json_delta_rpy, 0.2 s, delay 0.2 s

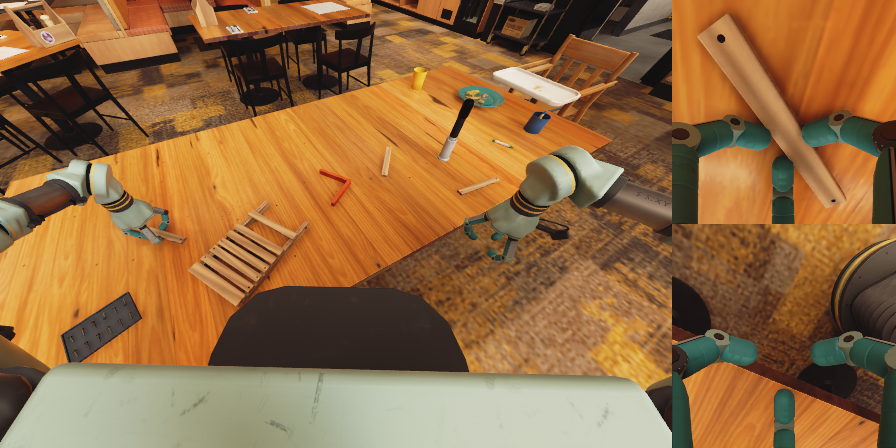R 406 -379 93, 0 1 -100, -49 87 1, 46, tips 0 -31 133, 27 16 133, -26 16 132. L 468 568 4, 0 0 -100, 96 -28 0, 26, tips 0 24 132, 16 -11 131, -16 -11 131. Base. Camera 98 2 595, 59 1 -81, 2 -100 0

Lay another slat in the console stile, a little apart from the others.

{"left": {"position": {"x": 0.1, "y": 0.4, "z": 6.5}, "grip": 0.07}}
